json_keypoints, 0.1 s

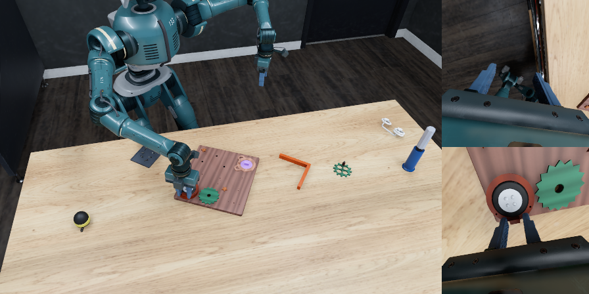R 585 -316 42, 1 -2 -100, 89 46 0, 28. L 421 319 153, 0 0 -100, 48 -88 0, 70. Base. Camera 1205 -749 1044, -49 50 -72, 71 70 -1
{"right": {"points": [583.9, -314.5, 161.5, 563.3, -327.4, 41.6, 605.7, -305.3, 41.5]}, "left": {"points": [421.3, 319.2, 272.6, 443.0, 279.7, 152.6, 399.5, 358.9, 152.6]}, "base": [0.0, 0.0, 0.000]}

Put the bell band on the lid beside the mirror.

{"right": {"points": [583.7, -314.7, 162.5, 563.3, -327.5, 42.6, 605.7, -305.4, 42.5]}, "left": {"points": [421.1, 318.9, 272.7, 442.8, 279.4, 152.7, 399.4, 358.6, 152.7]}, "base": [-0.1, 0.0, 0.000]}
